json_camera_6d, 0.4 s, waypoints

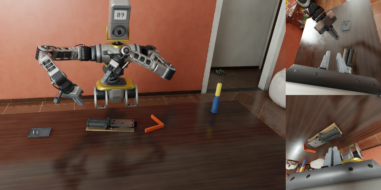R -342 43 1317, 30 60 74, -91 -6 42, 4. L -218 -77 1329, -56 82 -13, -9 10 99, 21. Base. Camera 823, 5 -90 -44
{"right": {"position": [-0.342, 0.043, 1.317], "rotation": [-0.294, 0.799, -0.524, -0.907, -0.061, 0.416], "gripper": 0.004}, "left": {"position": [-0.218, -0.077, 1.329], "rotation": [-0.824, -0.567, -0.017, -0.090, 0.101, 0.991], "gripper": 0.021}, "base": [0.000, 0.000, 0.000]}

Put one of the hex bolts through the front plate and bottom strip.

{"right": {"position": [-0.290, 0.016, 1.314], "rotation": [-0.494, 0.815, -0.302, -0.788, -0.273, 0.552], "gripper": 0.000}, "left": {"position": [-0.250, -0.041, 1.325], "rotation": [-0.877, -0.473, 0.086, 0.027, 0.132, 0.991], "gripper": 0.021}, "base": [0.000, 0.000, 0.000]}
